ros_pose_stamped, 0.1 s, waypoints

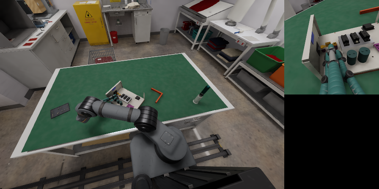R 562 288 61, 67 -67 -32, -50 -73 47, 14. Base. Camera 12 152 772, 58 -13 -80, -22 -98 0
pose: {position: {x: 0.5618, y: 0.2884, z: 0.0607}, orientation: {x: 0.807, y: -0.106, z: 0.461, w: 0.354}}
gripper: {position: 0.0143}
base: {forward: 0.0000, left: 0.0000, turn_left: 0.000}

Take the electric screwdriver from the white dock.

pose: {position: {x: 0.5595, y: 0.2904, z: 0.0679}, orientation: {x: 0.808, y: -0.108, z: 0.461, w: 0.352}}
base: {forward: 0.0000, left: 0.0004, turn_left: 0.000}
